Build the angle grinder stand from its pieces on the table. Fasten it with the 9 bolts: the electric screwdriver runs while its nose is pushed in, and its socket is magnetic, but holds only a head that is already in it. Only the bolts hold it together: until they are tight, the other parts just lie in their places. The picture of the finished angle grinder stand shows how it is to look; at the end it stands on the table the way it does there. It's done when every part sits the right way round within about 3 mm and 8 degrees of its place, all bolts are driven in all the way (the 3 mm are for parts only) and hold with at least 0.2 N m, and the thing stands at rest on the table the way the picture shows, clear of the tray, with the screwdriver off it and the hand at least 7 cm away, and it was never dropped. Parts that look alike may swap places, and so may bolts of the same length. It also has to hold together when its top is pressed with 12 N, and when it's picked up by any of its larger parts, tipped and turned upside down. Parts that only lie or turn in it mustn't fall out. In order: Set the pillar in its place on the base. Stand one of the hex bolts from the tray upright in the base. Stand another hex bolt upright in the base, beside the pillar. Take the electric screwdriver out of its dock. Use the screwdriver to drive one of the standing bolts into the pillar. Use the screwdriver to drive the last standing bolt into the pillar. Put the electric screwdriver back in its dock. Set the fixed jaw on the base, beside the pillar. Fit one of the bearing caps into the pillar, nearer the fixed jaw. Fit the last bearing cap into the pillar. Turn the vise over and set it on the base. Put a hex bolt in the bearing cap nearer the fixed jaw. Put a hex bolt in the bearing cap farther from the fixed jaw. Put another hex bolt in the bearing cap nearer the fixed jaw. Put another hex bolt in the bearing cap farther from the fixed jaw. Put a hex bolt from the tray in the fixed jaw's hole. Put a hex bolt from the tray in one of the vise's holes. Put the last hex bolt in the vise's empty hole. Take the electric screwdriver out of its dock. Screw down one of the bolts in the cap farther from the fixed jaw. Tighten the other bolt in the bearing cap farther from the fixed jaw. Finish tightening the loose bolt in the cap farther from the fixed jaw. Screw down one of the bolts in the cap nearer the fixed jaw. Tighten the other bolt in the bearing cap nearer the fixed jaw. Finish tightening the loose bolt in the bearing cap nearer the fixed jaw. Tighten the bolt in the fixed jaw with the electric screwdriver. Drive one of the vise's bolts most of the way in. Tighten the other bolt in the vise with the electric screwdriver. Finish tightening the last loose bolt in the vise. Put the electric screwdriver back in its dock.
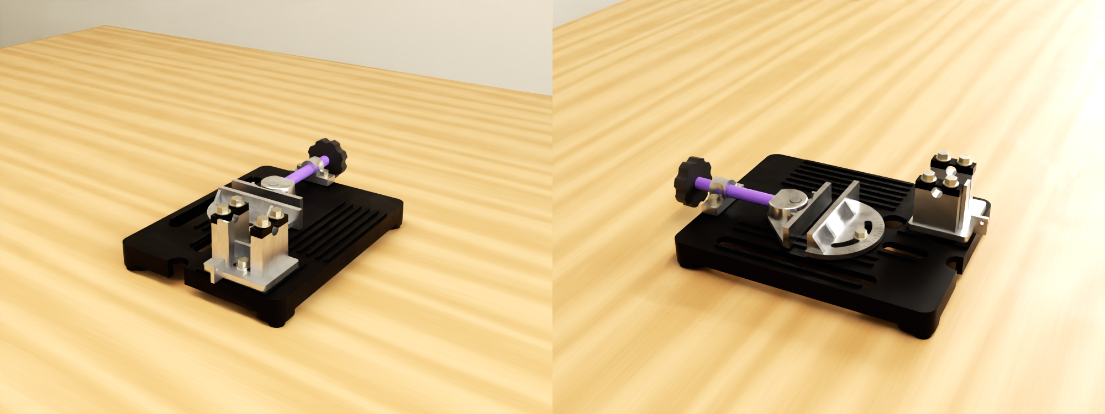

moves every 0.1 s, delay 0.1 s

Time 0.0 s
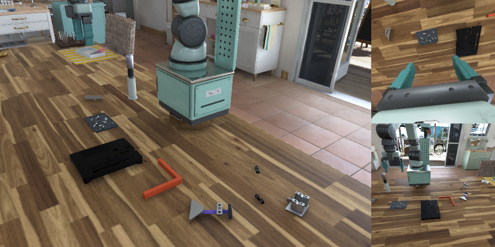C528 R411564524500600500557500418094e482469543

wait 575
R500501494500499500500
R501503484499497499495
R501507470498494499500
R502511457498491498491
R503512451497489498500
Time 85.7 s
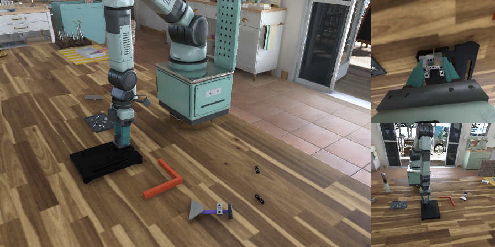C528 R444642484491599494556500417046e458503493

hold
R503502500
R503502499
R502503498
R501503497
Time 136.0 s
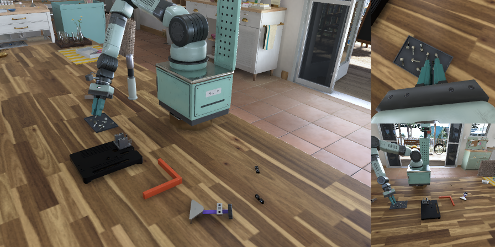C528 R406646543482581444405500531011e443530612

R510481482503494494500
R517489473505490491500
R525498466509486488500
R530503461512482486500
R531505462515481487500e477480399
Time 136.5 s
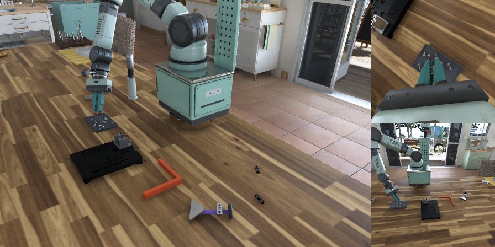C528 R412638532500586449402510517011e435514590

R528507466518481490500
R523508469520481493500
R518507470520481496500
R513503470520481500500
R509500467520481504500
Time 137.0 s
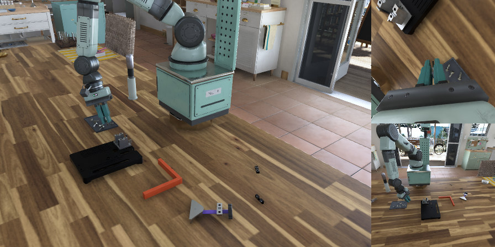C528 R426641512528595487404527488011e431507527

R506498461519481508500
R505496457516481511500
R506493453513482512500e555502436
R507492452510485513500
R509493450507486513500
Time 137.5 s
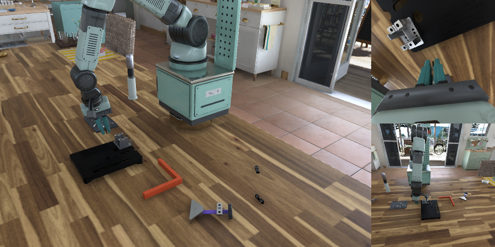C528 R428640493514597520408520466011e451508494

R511496451505487512500
R515498452503488512500
R517501457502490511500
R516503464501492508500
R511506476500495505500
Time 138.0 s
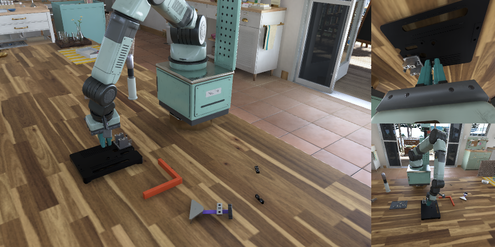C528 R435638466485594529416503446011e481514472

R505510488
R502512496500499501500
R501508499
hold
hold
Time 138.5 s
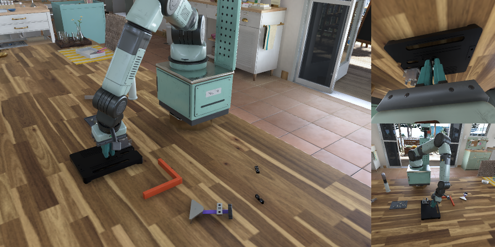C528 R437642462481594529417501444011e484518469

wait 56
R500501500
R499502500
R498504500
R498504500
R499504500
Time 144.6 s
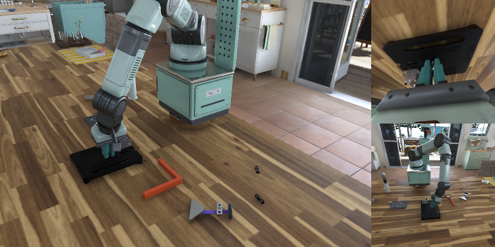C528 R436643462481594529417501444011e483519469

R500505500
R500505500
R500503500
hold
hold
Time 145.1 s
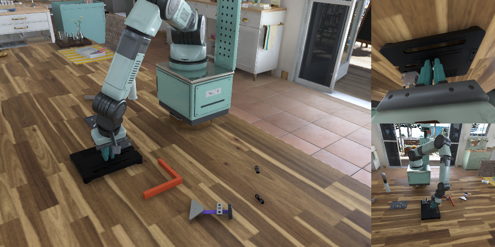C528 R436645461481594529417501444011e483520468

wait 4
R500500500500500500515
R500500500500500500505
hold
hold
hold
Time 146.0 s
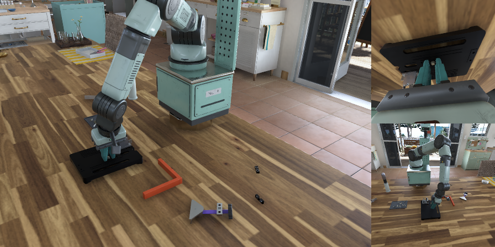C528 R436645461481594529417501444016e483520468

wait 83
R500494500
R500486500
R499480501501498499500
R497478504502494498500
R493483512505488496500
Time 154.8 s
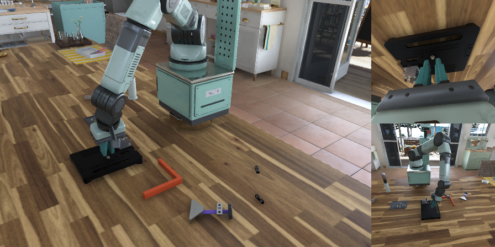C528 R436638462481594529420502441016e484514471

R490491519507482493500e483490511
R488498524509478491500
R487501526510476490500
R488502526510476490500
R487502526510476489500
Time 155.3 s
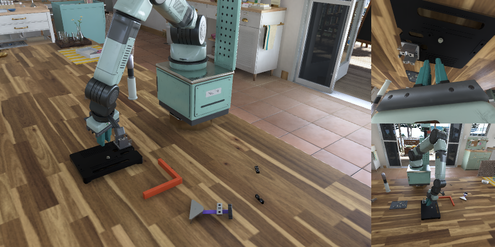C528 R431636473483592536445521419016e476512475

R487501524509476489500
R486501526509476488500
R486501526509476488500
R486500527509477488500
R488500526509478488500
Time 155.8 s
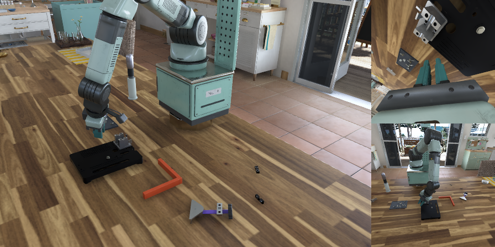C528 R423636488485589544496544410016e464511481

R488501525509478487500
R487503525509477486500
R486502525509477486500
R486502526509478486500
R486502527509478486500
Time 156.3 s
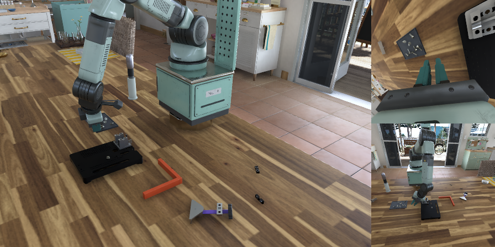C528 R417637501487585552543552426016e454513487

R486501527508479485500e479503516
R487499526508479485500
R486499525508479485500
R486500526509478484500
R486500526508479483500
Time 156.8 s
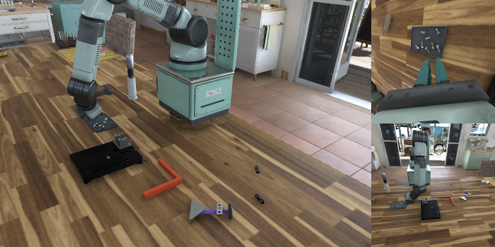C528 R411637514488581558577545454016e446514494

R486500526508479483500
R486500525508480483500
R487501524508480483500
R488501521507483485500
R492501516505487488500
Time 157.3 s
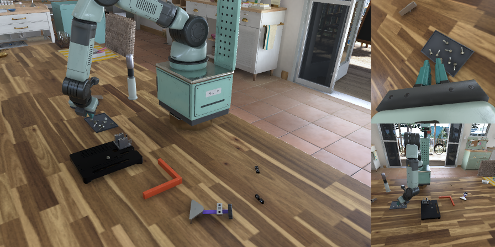C528 R404637527490576565598520492016e437517502

R496500509503492493500
hold
hold
R500500500500500500500
hold
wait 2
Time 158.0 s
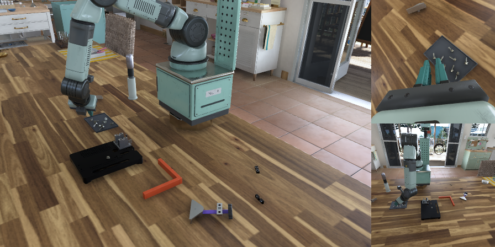C528 R402638530490574566599512502016e435518505

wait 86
R500501501
R500506505
R500511510
R499514513
R499515514500499500500
R498514513
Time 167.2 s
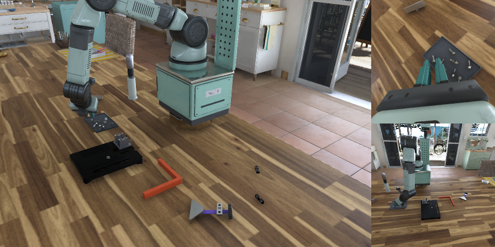C528 R402642535490574566599512502016e434521505

R498511510
R498510509
R499508508
R499506506
R499504503
